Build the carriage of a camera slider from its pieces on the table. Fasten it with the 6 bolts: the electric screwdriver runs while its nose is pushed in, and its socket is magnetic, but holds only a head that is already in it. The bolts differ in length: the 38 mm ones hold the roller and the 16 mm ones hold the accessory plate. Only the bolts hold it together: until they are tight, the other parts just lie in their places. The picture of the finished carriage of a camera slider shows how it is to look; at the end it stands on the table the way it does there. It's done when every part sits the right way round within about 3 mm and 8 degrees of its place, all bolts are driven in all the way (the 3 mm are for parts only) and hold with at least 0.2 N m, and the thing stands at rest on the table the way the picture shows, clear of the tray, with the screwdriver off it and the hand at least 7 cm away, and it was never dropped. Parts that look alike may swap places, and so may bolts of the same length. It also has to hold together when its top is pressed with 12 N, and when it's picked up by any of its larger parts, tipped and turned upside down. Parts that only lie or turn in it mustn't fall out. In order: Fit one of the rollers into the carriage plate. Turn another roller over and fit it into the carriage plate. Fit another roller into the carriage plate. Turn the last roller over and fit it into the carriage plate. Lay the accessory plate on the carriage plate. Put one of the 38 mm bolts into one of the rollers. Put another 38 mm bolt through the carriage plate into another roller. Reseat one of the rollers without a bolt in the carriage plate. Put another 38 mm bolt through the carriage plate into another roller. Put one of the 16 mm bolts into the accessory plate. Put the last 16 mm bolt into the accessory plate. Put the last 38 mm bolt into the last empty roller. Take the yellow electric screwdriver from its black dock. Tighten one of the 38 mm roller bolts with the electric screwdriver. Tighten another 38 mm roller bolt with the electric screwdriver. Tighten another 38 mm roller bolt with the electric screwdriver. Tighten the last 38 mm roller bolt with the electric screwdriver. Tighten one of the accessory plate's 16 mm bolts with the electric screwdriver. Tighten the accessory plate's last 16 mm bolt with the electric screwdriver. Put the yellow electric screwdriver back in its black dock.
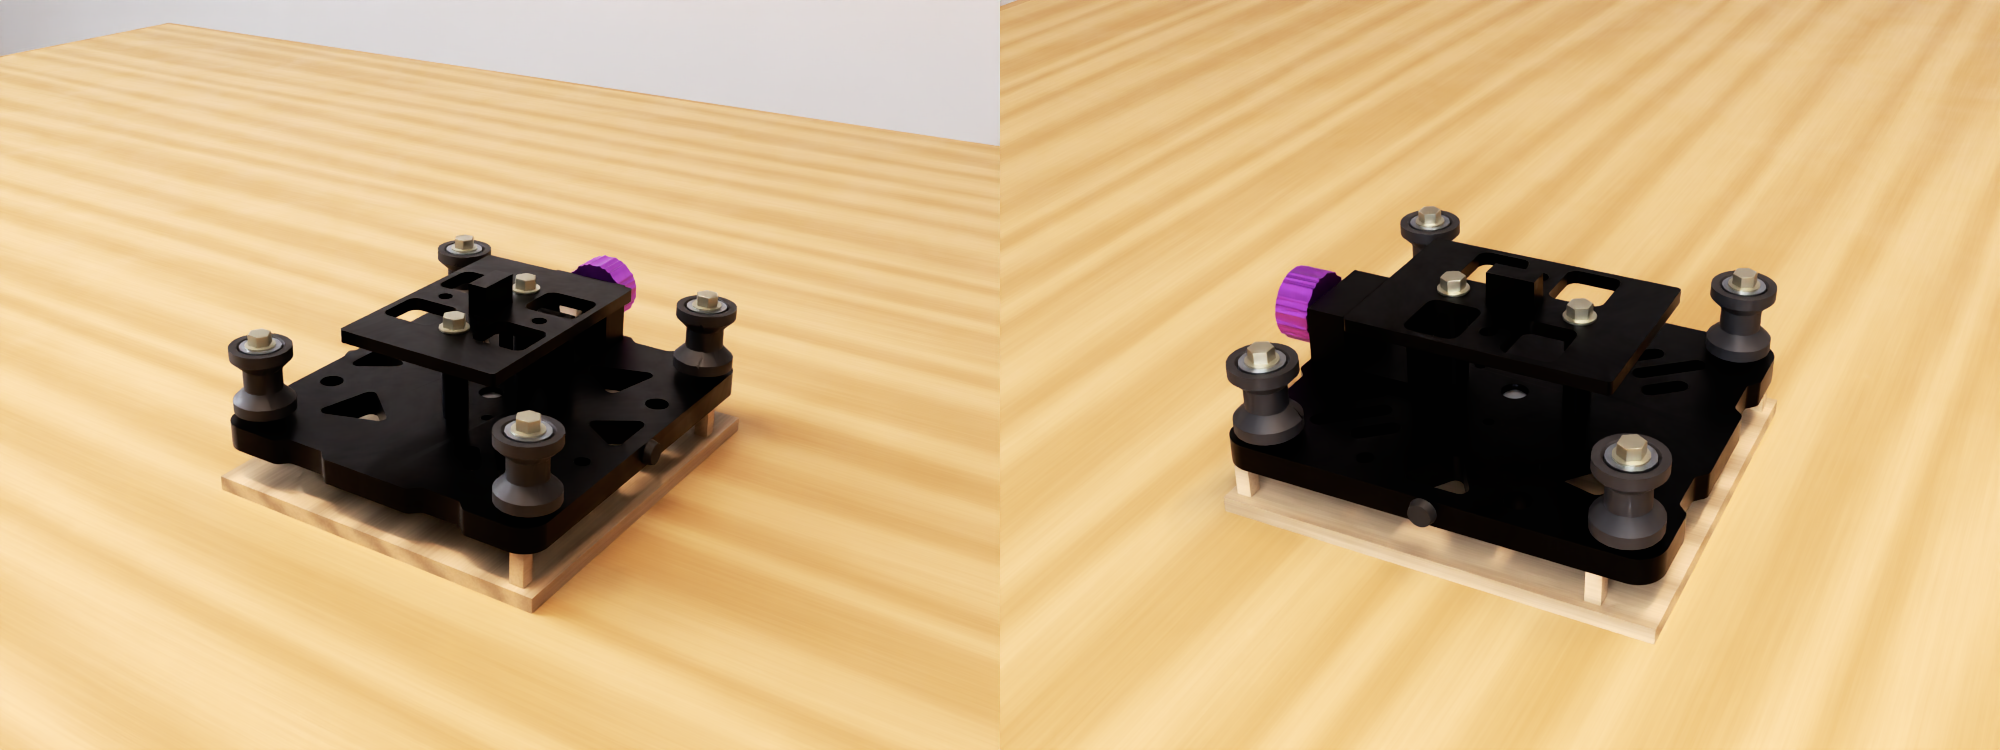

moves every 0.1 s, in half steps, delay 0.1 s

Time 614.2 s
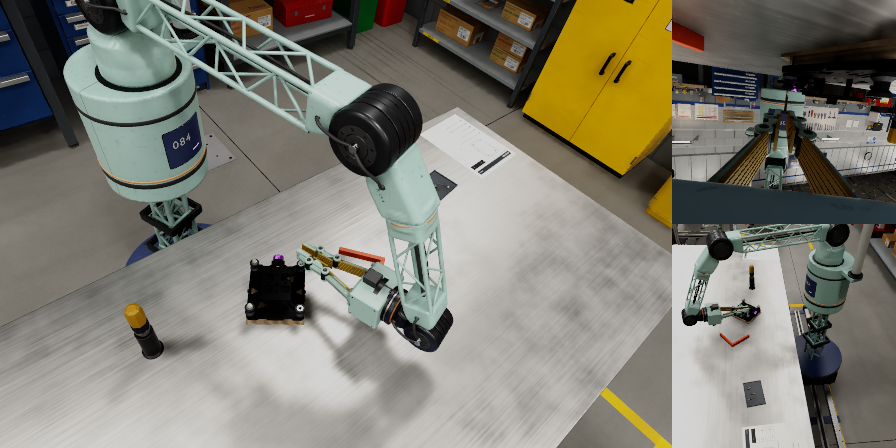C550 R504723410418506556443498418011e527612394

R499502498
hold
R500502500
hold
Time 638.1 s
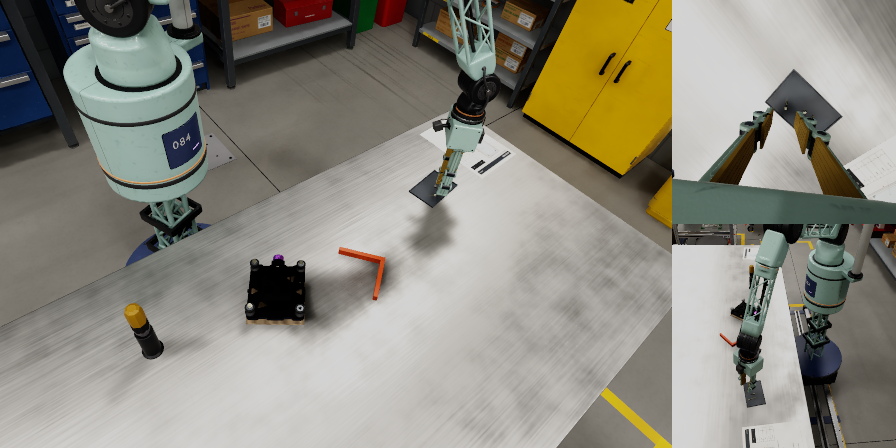C550 R609737496501600493513507599042e548551499

R502510499
R500510500500498500500
R500510500500498500500
R500510500500498500500
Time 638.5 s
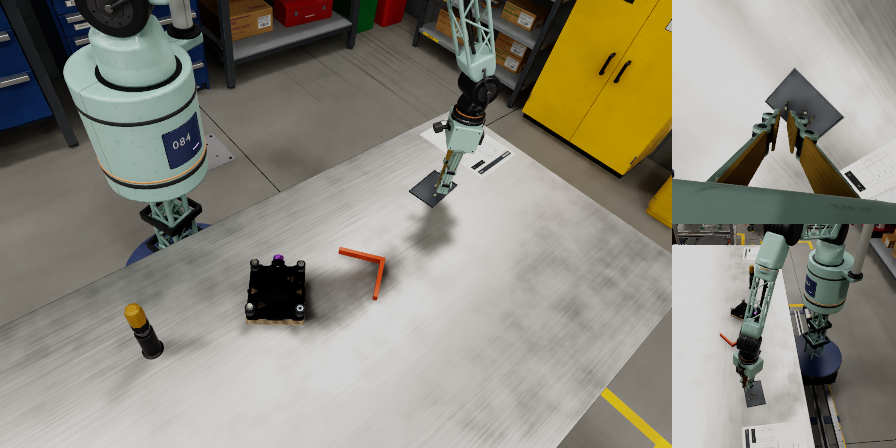C550 R610738496501600492512508599015e549553500

R500510500500498500500
R500510500
R500512500
R500512500
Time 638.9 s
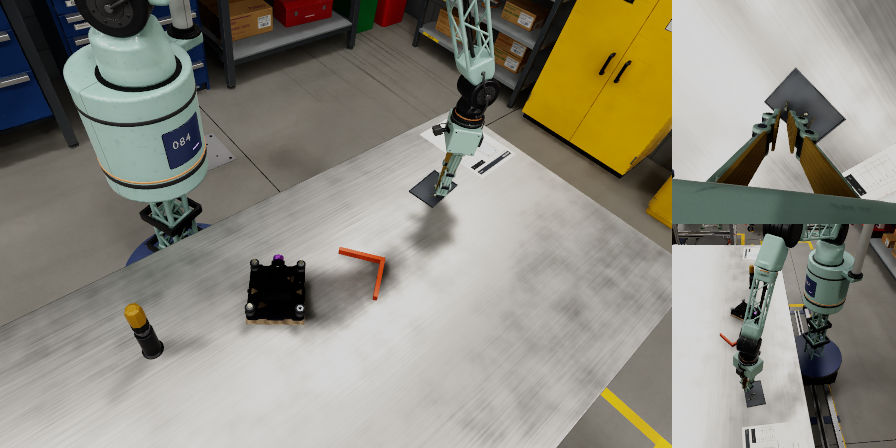C550 R610740496501600492511508599015e549555500

R500510500
R500510500
R500510500
R498512501
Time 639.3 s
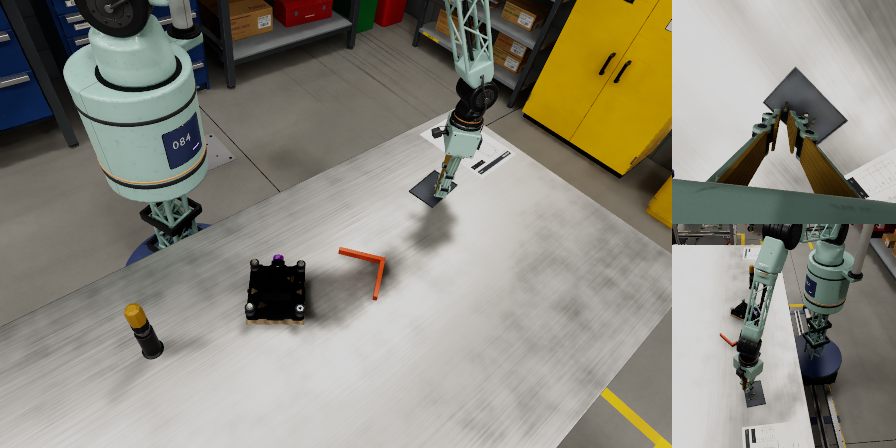C550 R610743496501600492511508599015e550557500

R498510501
R500508500
R500506500
R500506500
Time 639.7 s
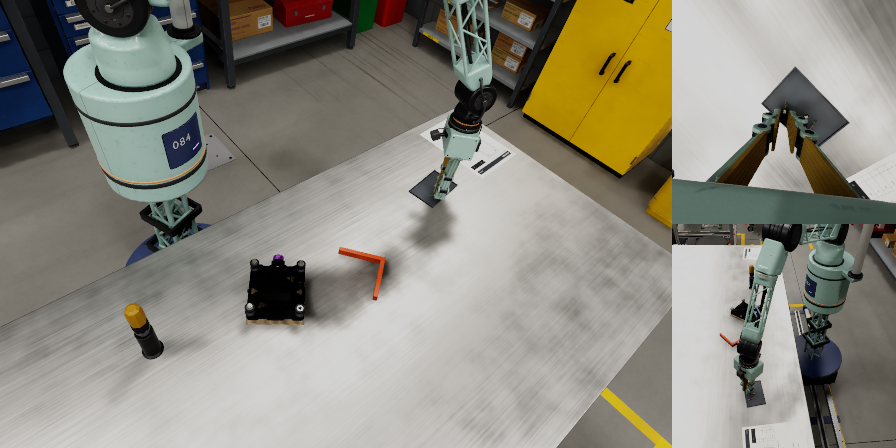C550 R610745496501600492511508599015e551558500

R500506500
R502504499
R500500500
R502500499
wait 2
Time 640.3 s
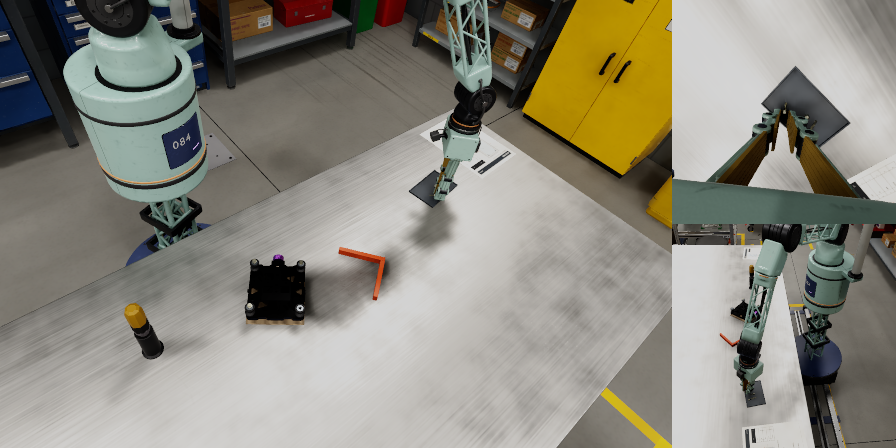C550 R610745496501600492511508599015e551559500

R500500500
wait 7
R500502500
R500502500500500500485
R500504500
hold
hold
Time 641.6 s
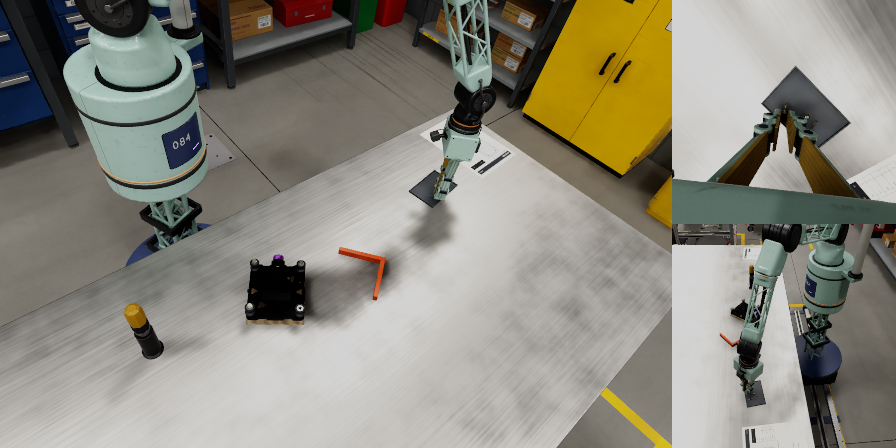C550 R610745496501600492511508599011e551559500

R501502502
R501494502
R501482502
R498464501
R496456501
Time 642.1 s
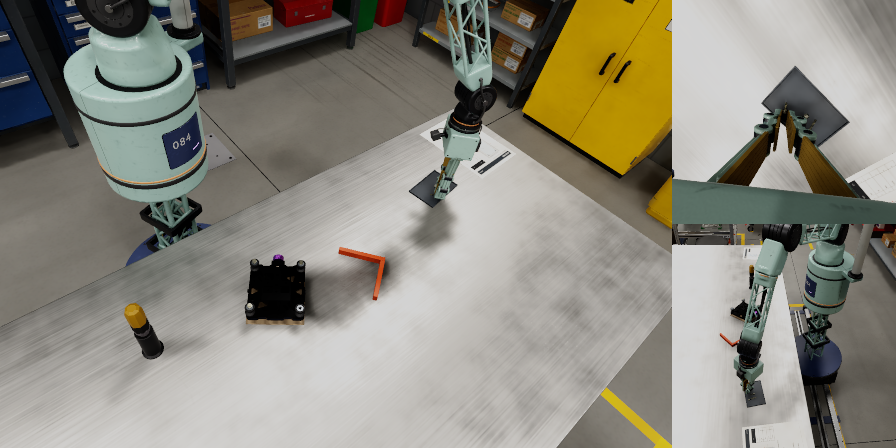C550 R610744496501600492511508599011e550558500

R496466501
R498486501
hold
hold
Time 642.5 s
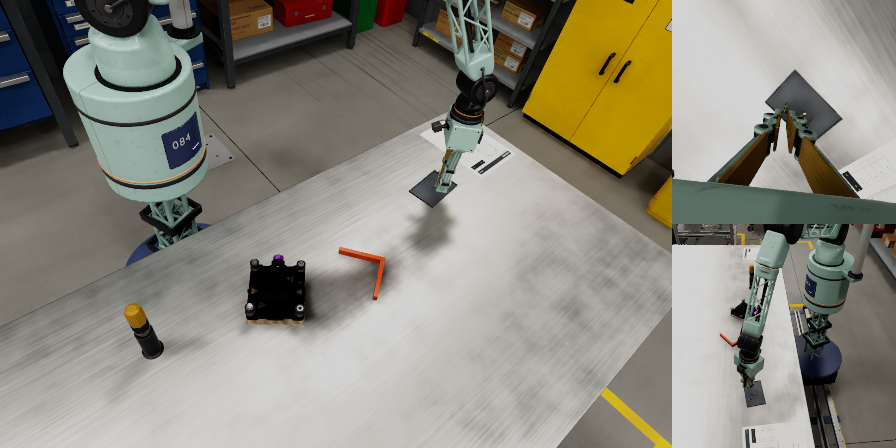C550 R609737496502600492511508599011e548552500

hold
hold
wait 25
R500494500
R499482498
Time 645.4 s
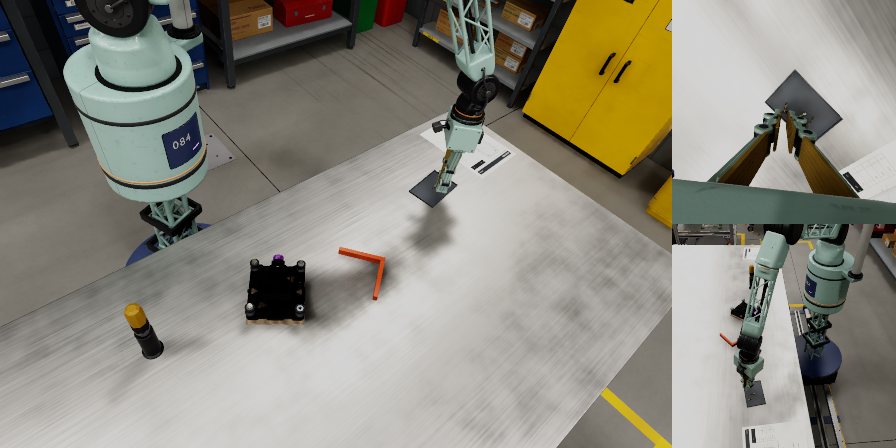C550 R609738496501600492511508599011e548552500

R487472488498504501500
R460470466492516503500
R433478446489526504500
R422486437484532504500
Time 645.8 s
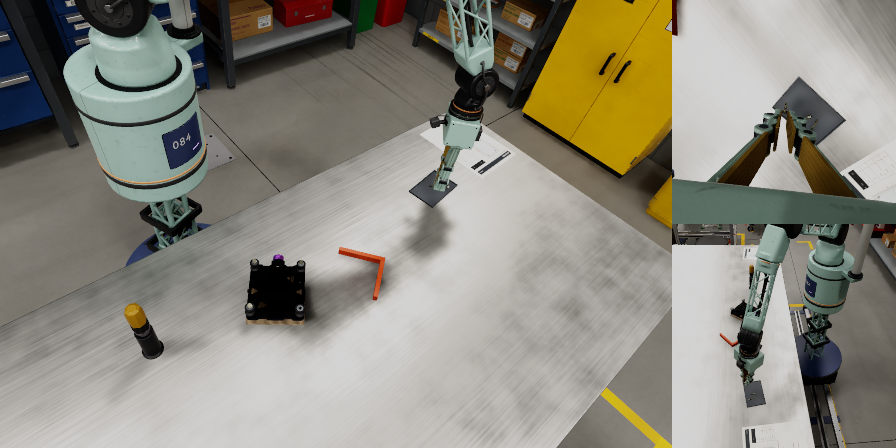C550 R604732492501599489518510598011e546547499

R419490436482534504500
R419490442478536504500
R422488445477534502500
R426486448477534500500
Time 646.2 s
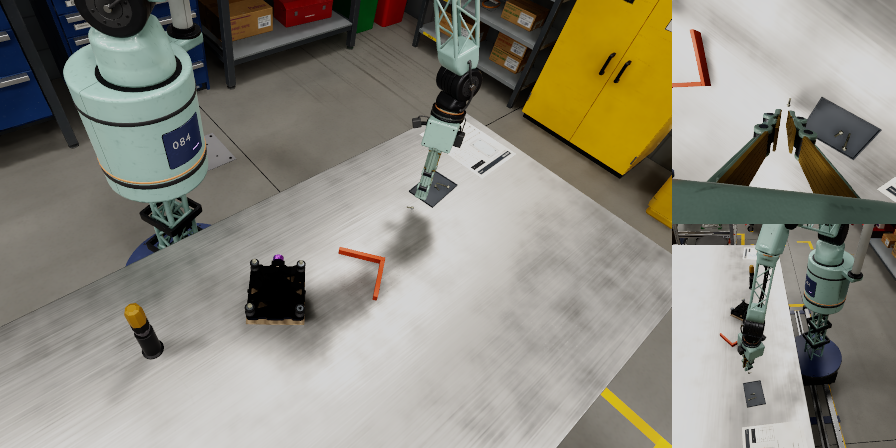C550 R588730479497598479541520589006e544540495

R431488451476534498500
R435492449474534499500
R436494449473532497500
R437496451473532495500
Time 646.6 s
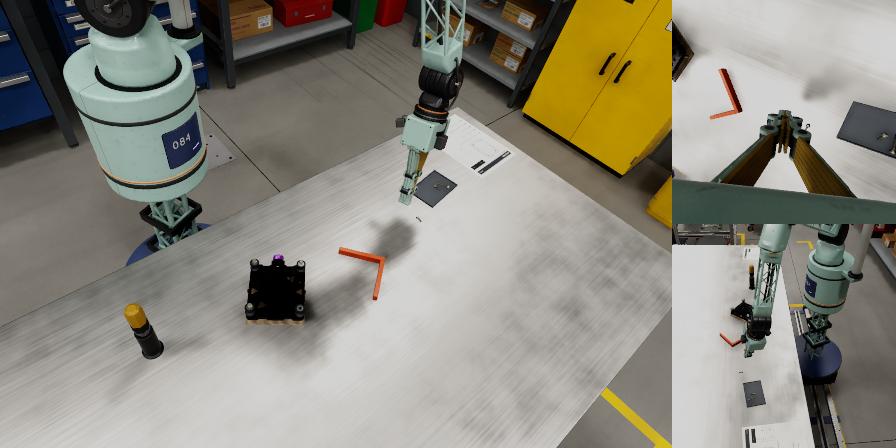C550 R574728468493594466561531573000e542537495

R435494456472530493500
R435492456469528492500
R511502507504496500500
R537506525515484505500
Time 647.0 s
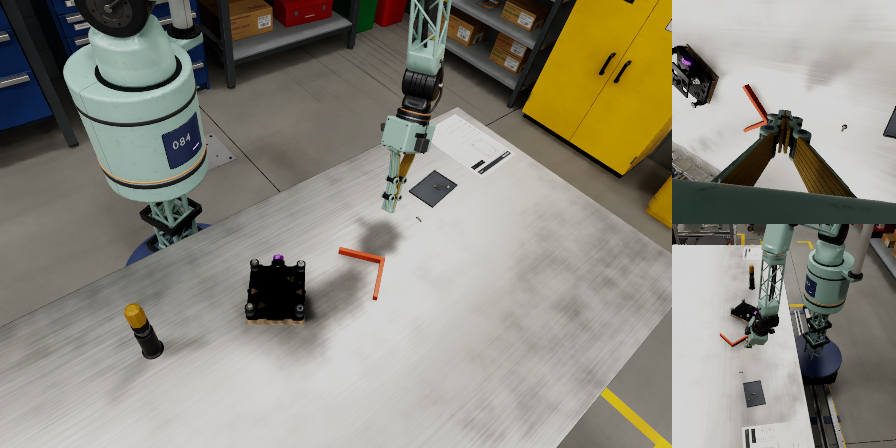C550 R561726459491588453576537554000e542537497

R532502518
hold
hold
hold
